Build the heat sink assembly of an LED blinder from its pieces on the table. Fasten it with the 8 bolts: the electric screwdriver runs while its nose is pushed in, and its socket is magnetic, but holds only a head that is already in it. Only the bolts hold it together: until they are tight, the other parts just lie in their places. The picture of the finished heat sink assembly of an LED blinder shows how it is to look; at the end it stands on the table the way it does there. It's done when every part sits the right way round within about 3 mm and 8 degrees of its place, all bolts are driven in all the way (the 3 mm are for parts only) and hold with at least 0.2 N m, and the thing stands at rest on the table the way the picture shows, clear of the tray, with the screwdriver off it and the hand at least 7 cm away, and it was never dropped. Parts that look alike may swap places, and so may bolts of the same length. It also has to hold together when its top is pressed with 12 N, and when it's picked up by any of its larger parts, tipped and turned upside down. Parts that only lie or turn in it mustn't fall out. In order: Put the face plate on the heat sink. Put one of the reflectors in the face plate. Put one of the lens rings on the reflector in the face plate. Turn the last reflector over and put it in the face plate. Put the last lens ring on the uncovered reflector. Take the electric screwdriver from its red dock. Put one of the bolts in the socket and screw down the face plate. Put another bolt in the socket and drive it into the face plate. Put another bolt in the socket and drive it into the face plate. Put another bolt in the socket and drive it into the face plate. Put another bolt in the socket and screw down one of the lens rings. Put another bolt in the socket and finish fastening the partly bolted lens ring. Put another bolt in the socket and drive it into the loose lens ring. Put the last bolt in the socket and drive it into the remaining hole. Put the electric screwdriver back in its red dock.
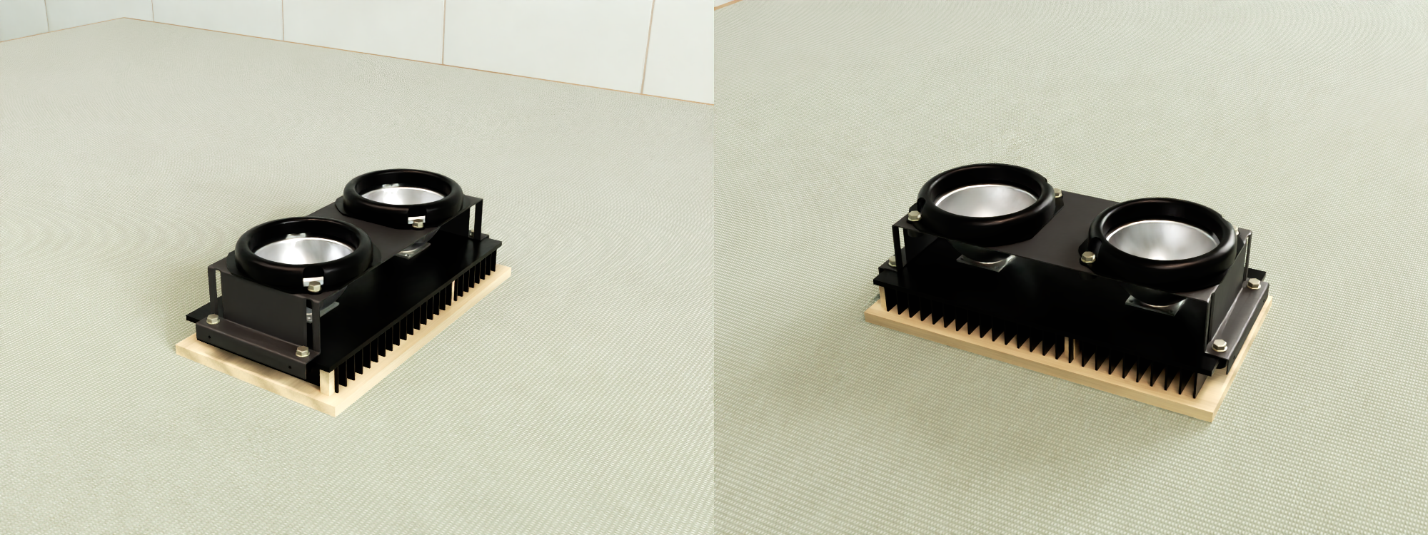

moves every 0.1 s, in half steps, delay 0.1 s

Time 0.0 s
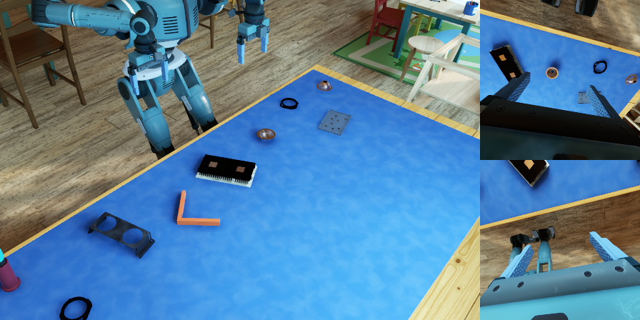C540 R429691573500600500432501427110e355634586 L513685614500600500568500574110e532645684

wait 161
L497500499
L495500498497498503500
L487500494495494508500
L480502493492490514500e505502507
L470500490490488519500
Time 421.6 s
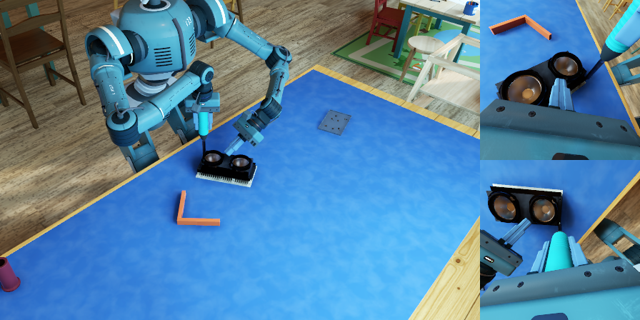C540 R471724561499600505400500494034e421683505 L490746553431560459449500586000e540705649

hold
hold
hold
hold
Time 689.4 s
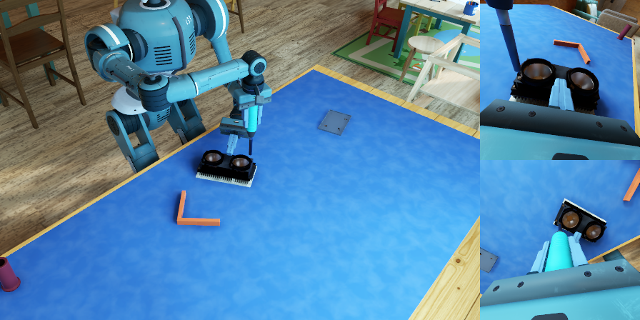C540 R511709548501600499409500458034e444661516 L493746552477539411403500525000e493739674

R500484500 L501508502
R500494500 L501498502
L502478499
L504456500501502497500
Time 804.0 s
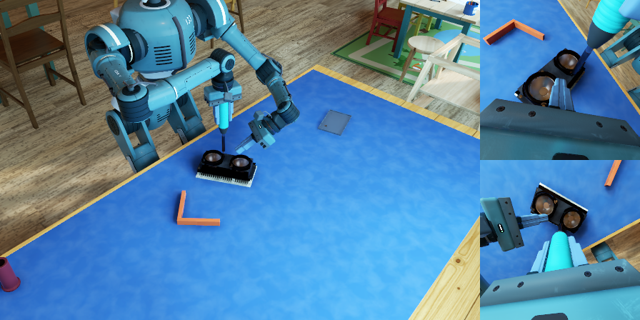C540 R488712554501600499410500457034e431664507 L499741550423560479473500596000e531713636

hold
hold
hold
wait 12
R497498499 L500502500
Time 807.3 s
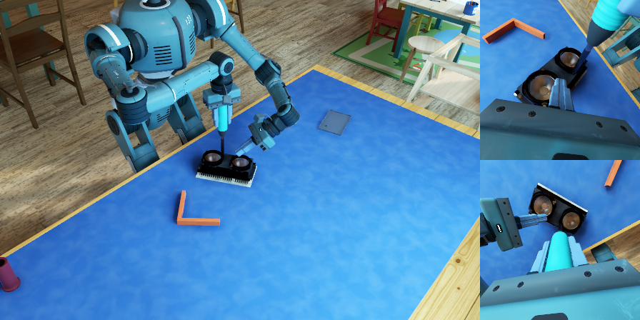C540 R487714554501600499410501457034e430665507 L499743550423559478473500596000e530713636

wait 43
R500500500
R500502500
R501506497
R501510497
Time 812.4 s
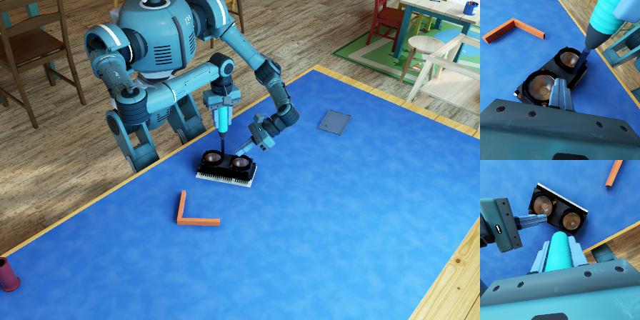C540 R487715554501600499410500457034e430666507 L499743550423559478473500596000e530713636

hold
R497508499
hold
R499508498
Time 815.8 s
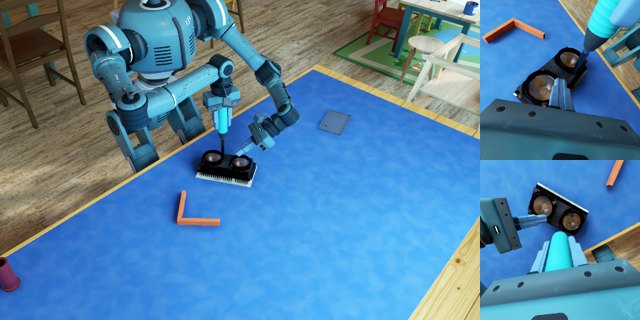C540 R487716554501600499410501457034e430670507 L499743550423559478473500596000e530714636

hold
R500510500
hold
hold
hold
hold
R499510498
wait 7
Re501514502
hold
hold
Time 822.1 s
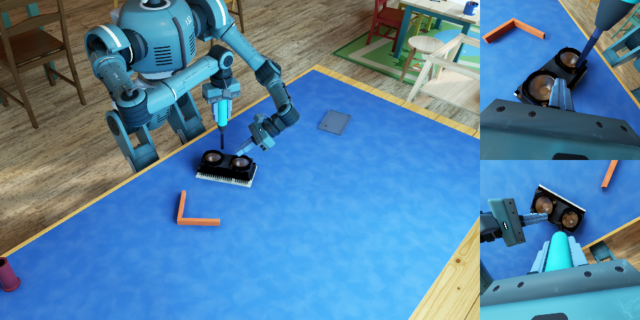C540 R487708554501600499410501457034e430667507 L499743550423559478473500596000e530714636

Re500486500 L500502504
L501488504503500492500
R502496499 L503472501503502486500
L509468507500508472500
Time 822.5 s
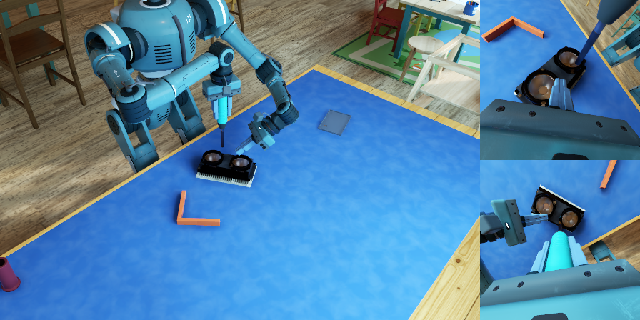C540 R487706553501600499410500457034e430664507 L499742551424561479473500596000e530712636

L520472514497514458500
L531480520490524452500
L537484524487532456500
L541488527485540461500
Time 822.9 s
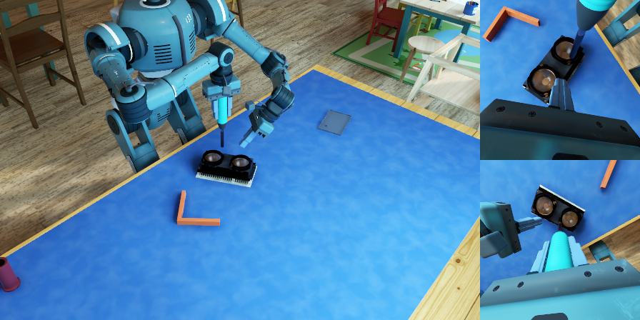C540 R487706553501600499410500457034e430664507 L503737553441579483484508598000e535705636

L541490529483544466500
L541492529482546470500
L541496529483548472500
L539496530484550476500
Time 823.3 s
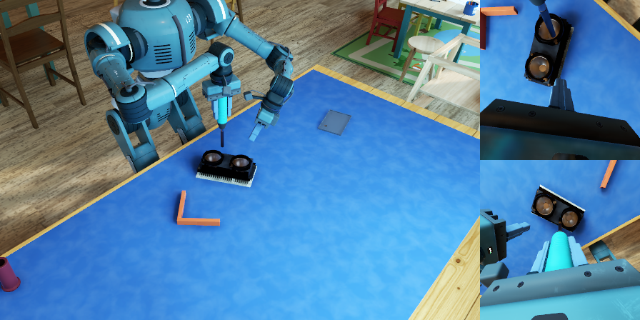C540 R487706554501600499410500457034e430664507 L513734560460591488522522595000e540700639

L537498531485552478500
L539498530486552480500
L539500530488554481500
L540502532489554483500
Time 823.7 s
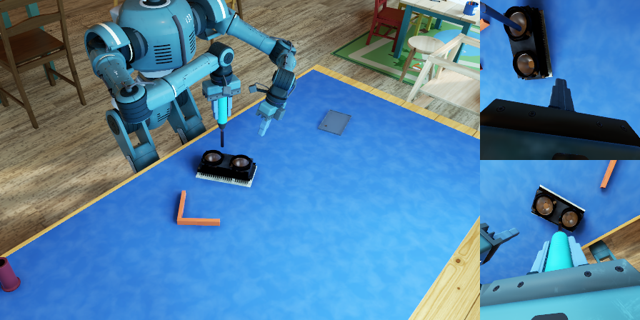C540 R487706554501600499410500457034e430664507 L522734566471595491559525577000e543696643

L538502532490554485500
L538500532491554487500
L540500532491556487500
L542502531491556487500
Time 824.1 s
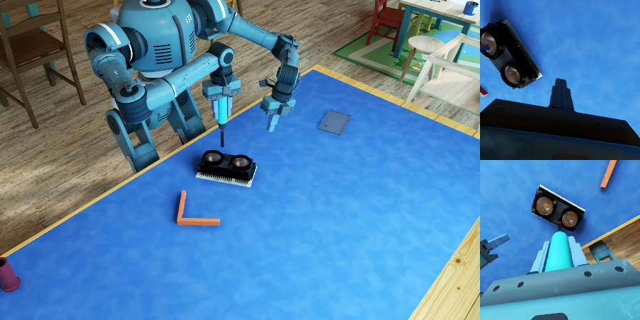C540 R487706554501600499410500457034e430664507 L530734573479598494586522546000e545693649

L540504532491556488500
L540504532494556490500
L539502530494556490500
L539504530494558490500
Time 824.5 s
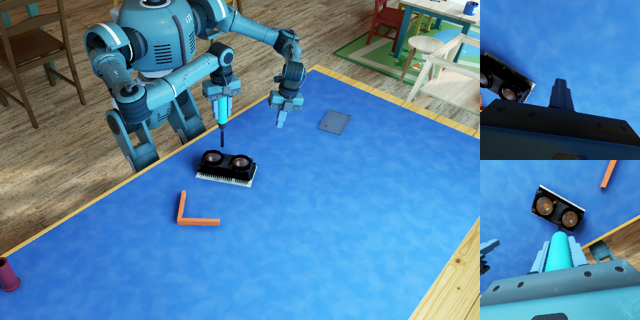C540 R487706554501600499410500457034e430664507 L539735579485599495599515506000e547691655

L539504530495558491500
L539506530495556491500
L539506528495556493500
L539508530497558493500
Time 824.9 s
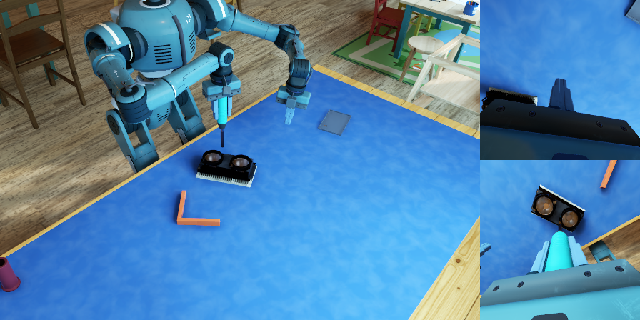C540 R487707554501600499410500457034e430664507 L546735584489599496595509470000e548688661

L542506531497558493500
L540506532497556493500
L541508534498556494500
L540510532498558494500
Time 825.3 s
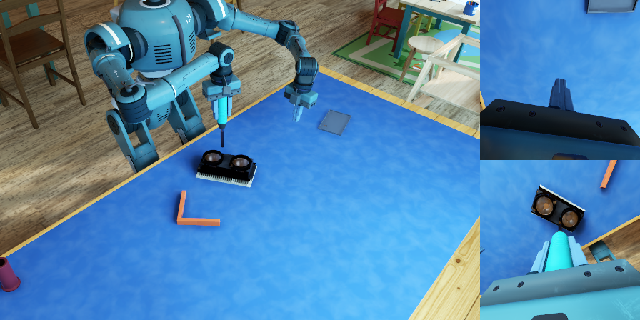C540 R487707554501600499410500457034e430664507 L554737590493600498575504434000e548686666

L537512531498558494500
L537512531499558496500
L539510530499558496500
L540510532499556496500
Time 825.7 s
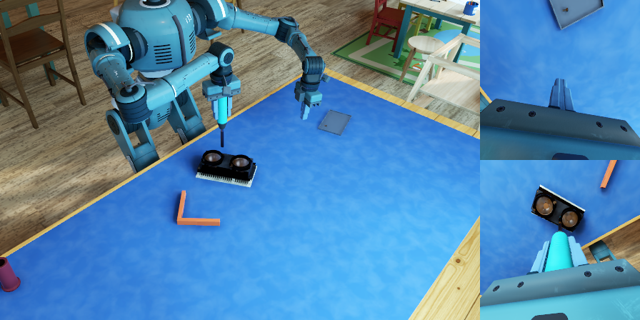C540 R487707554501600499410500457034e430664507 L564739598496600499537501407000e548685671

L538512532499556496500
L537514531499558496500
L537514529499558496500
L537516531501558497500
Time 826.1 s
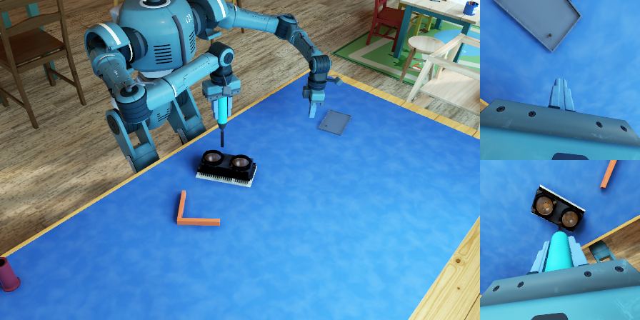C540 R487707554501600499410500457034e430664507 L572742604498600499496499400000e547684675

L539518530501556497500
L539522530499556498500
L537524531499556498500e501494513
L536526531499554498500
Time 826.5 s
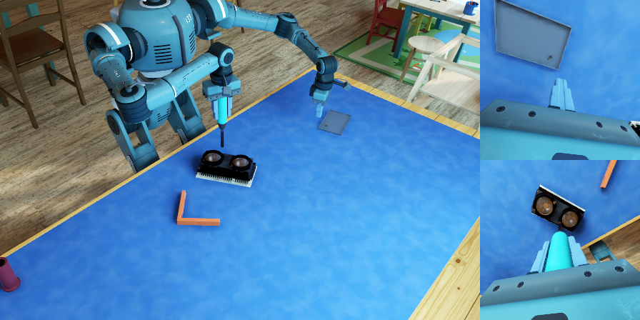C540 R487707554501600499410500457034e430664507 L580746610499600500457499410000e547683678

L534528528499552498500
L525534520500540500500
L514538514500526500500
L507530508500514500500
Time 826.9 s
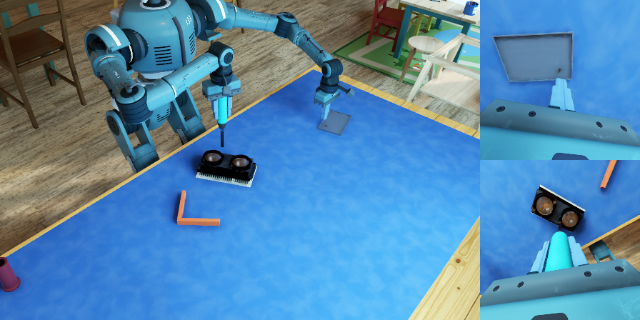C540 R487706554501600499410501457034e430665507 L586753616499600500430500429000e547684679

L503520503
L500510500
hold
hold
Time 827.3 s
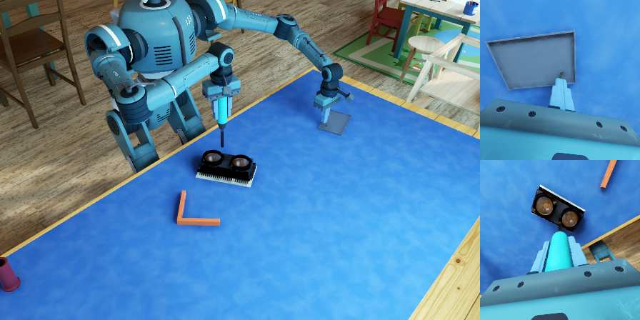C540 R487707554501600499410500457034e430665507 L586757616499600500427500432000e547685678

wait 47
L500502500
L500506500
L500510500499500498500
L500512500
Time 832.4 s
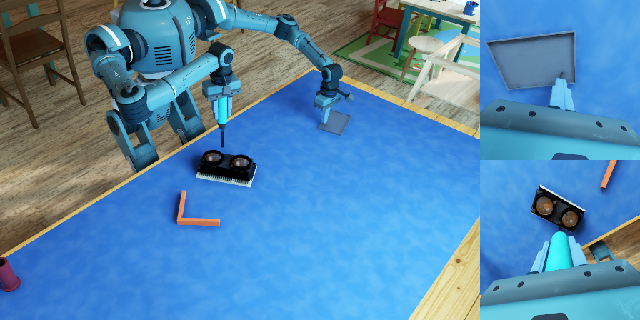C540 R487707554501600499410500457034e430665507 L586757616499600500427500431000e547685678

L500512500
L500510500
L501506497
L504502494
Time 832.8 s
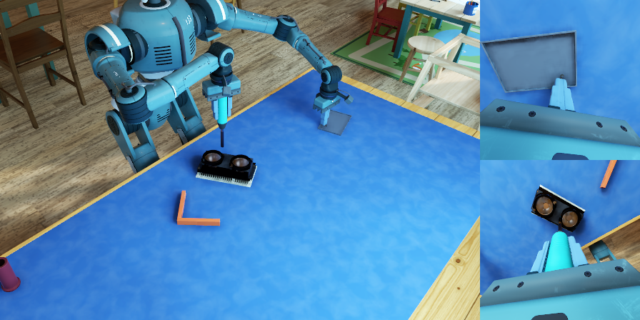C540 R487707554501600499410500457034e430665507 L586759616500600500427500431000e546686678

L507498491
L509500490
L509500490
L506500493
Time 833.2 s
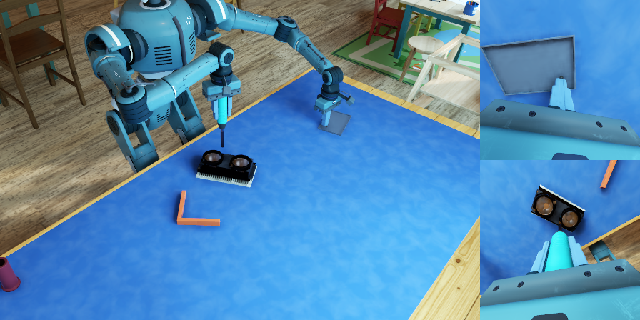C540 R487707554501600499410500457034e430665507 L587759615500600500427500431000e547687676

L503498497
L499496503
L497490503
L497484503
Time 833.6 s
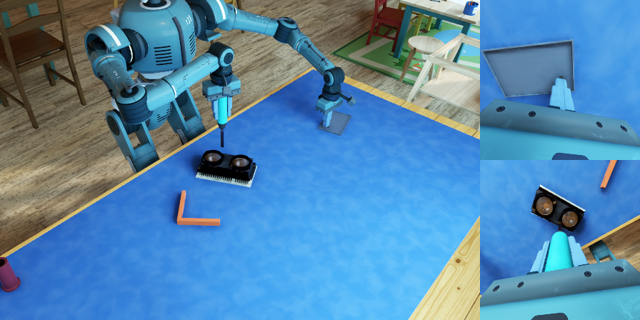C540 R487707554501600499410500457034e430665507 L588759614500600500427500431000e547687675

L498484501
L500488500500500500514
L500494500500500500511
hold
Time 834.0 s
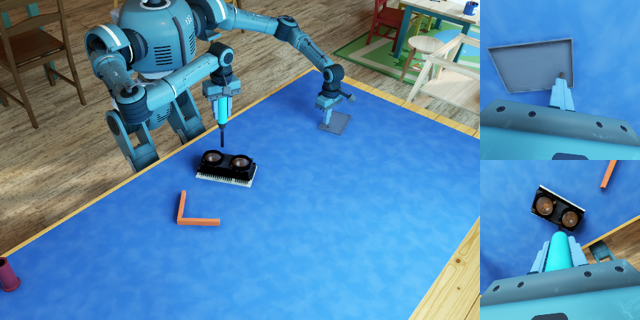C540 R487707554501600499410500457034e430665507 L588756614500600500427500431001e547686676

hold
L501500502
hold
hold
hold
